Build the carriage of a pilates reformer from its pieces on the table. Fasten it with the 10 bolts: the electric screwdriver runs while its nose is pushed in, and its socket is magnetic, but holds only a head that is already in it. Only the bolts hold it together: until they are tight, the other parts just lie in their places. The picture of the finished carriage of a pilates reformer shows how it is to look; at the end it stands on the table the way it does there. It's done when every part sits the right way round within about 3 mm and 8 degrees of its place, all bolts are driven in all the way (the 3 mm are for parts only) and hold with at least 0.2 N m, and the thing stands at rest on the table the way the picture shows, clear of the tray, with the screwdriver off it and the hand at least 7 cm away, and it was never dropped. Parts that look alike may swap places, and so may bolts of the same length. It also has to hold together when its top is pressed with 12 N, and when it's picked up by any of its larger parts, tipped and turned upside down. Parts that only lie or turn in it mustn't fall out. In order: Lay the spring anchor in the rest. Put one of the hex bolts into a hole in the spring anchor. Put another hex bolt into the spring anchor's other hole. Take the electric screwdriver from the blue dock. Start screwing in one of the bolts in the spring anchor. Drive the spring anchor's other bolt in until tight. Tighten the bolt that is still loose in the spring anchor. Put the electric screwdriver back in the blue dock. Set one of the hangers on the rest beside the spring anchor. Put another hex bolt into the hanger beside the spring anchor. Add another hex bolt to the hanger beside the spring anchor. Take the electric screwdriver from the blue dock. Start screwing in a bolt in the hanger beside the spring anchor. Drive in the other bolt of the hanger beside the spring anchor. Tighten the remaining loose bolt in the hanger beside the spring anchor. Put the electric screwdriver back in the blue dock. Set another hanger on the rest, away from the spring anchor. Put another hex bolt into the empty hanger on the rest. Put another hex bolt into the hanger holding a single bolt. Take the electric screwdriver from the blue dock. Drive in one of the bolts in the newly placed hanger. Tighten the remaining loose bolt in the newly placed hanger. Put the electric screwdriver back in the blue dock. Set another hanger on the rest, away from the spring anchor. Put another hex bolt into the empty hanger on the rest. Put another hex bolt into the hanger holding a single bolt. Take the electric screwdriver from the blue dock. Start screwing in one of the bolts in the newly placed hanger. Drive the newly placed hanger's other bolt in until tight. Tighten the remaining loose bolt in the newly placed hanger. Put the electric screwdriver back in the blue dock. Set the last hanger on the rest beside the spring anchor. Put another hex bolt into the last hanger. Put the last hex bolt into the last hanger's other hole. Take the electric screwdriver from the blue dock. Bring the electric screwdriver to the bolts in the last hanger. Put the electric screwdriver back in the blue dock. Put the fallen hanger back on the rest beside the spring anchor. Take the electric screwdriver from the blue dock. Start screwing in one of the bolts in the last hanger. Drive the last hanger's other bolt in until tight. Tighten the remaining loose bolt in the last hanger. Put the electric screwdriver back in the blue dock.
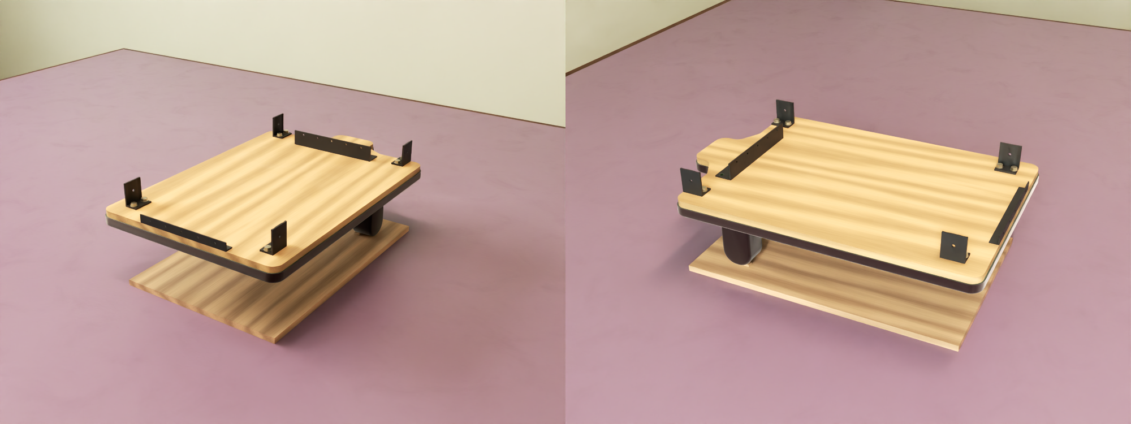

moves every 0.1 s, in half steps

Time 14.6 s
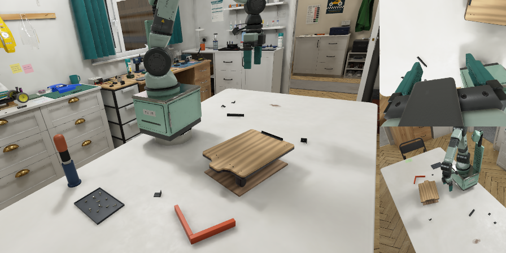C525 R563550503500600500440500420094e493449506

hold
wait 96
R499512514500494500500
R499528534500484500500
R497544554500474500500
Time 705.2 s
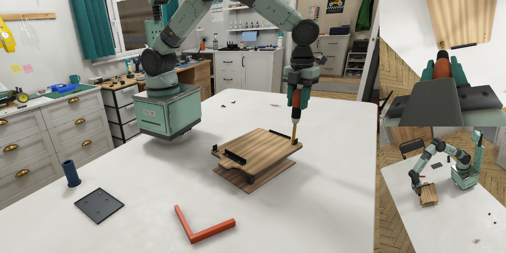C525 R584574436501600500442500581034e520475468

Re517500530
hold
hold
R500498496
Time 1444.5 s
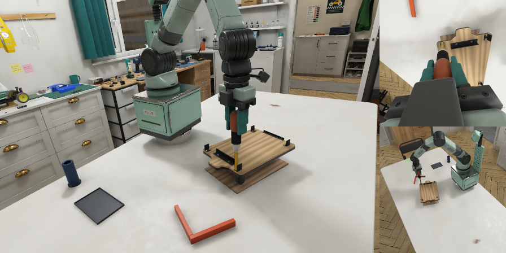C525 R526575402500600500445500584034e509468465

hold
R500502500
R500494500
R500494500
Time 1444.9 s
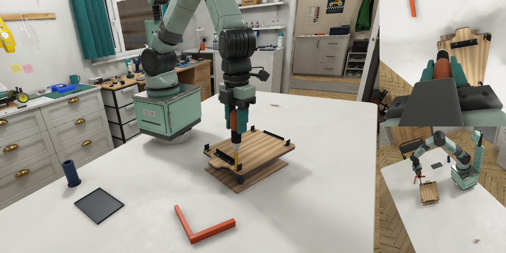C525 R526575403500600500445500584034e509467466

hold
hold
hold
hold
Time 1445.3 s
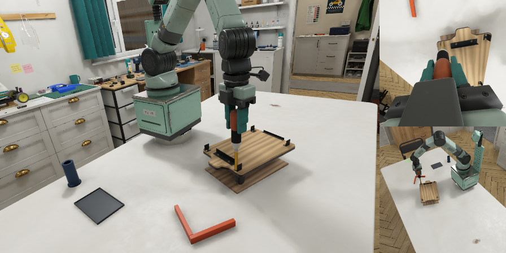C525 R526574403500600500445500584034e509467466

hold
hold
hold
hold
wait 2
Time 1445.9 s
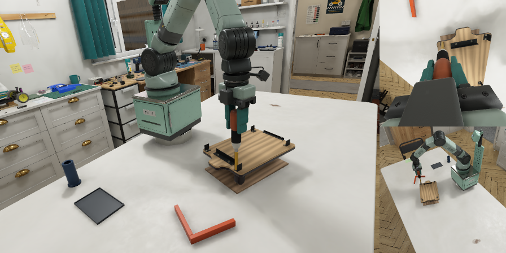C525 R526574403500600500445500584034e509467466

hold
hold
hold
hold
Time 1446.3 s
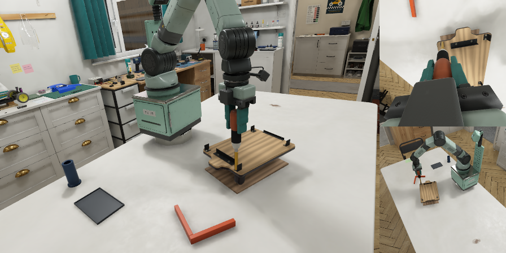C525 R526574403500600500445500584034e509467466

hold
hold
hold
hold
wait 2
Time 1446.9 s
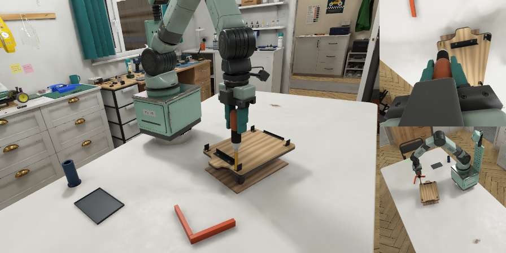C525 R526574403500600500445500584034e509467466

R500500500
R500508500
R500514500
hold
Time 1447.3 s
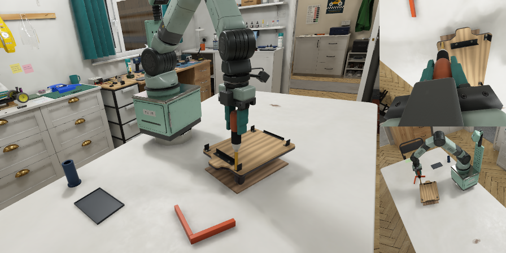C525 R526575403500600500445500584034e509467465

R500510500
hold
hold
hold
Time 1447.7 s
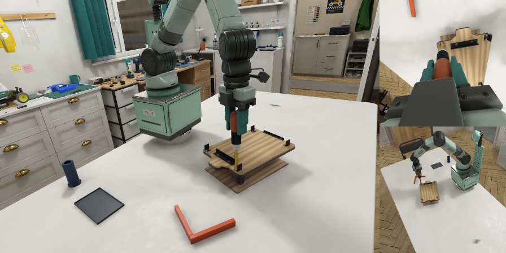C525 R526576403500600500445500584034e509468465

R500506500
R500498500
R500492500
hold
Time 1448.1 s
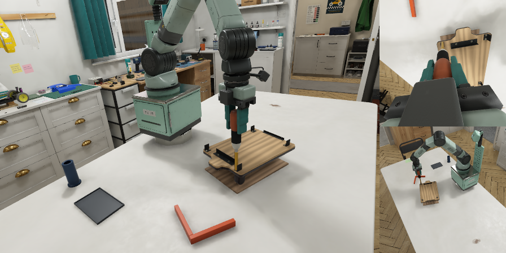C525 R526575403500600500445500584034e509467466

hold
hold
hold
hold
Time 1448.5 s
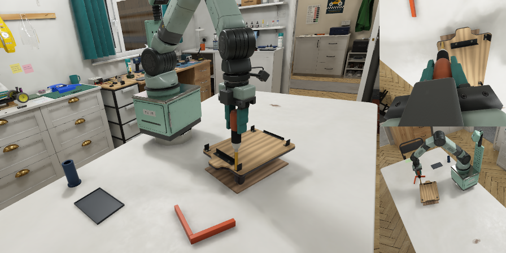C525 R526575403500600500445500584034e509467466

hold
hold
hold
hold
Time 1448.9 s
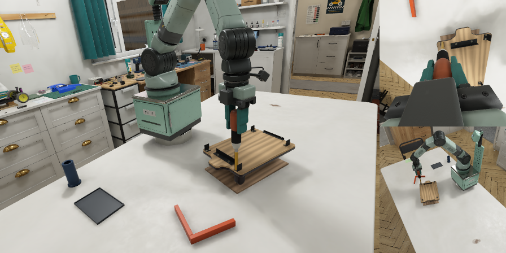C525 R526575403500600500445500584034e509467466

hold
hold
hold
hold
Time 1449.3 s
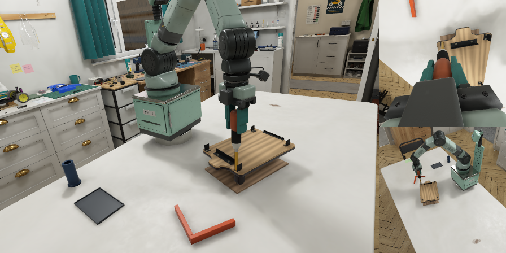C525 R526575403500600500445500584034e509467466

hold
hold
hold
hold
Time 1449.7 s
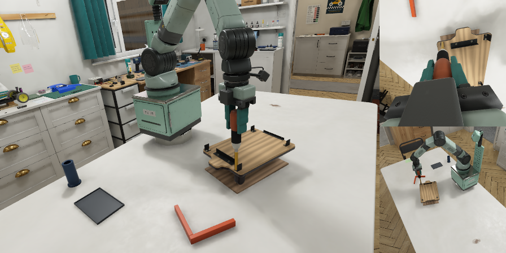C525 R526575403500600500445500584034e509467466

hold
hold
hold
hold
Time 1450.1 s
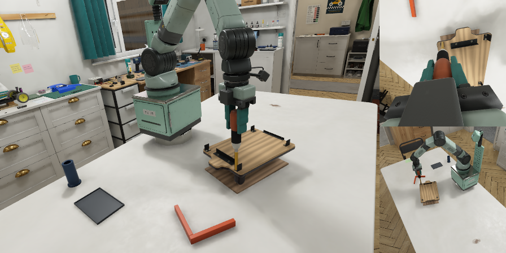C525 R526575403500600500445500584034e509467466

R500504500
R500510500
R500514500
hold
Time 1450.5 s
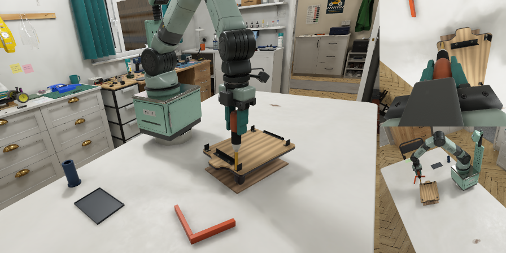C525 R526576403500600500445500584034e509467465

hold
R500508500
hold
hold
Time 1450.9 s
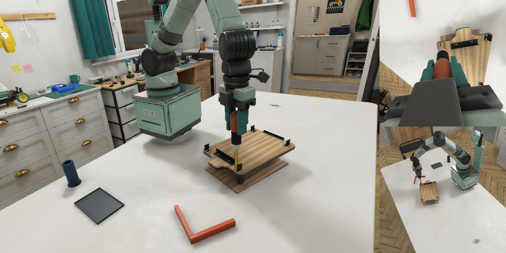C525 R526576403500600500445500584034e509468465

R500504500
R500496500
R500494500
R500498500
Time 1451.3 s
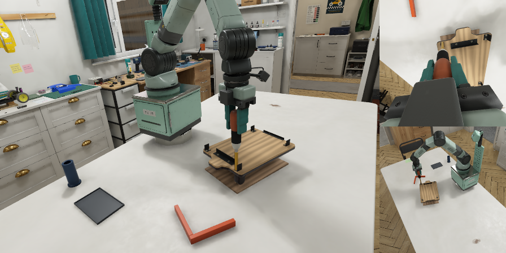C525 R526575403500600500445500584034e509467466

hold
hold
hold
hold
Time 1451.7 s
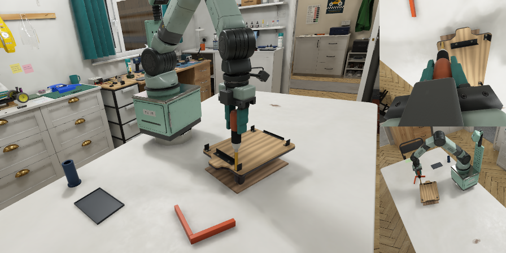C525 R526575403500600500445500584034e509467466

hold
hold
hold
hold
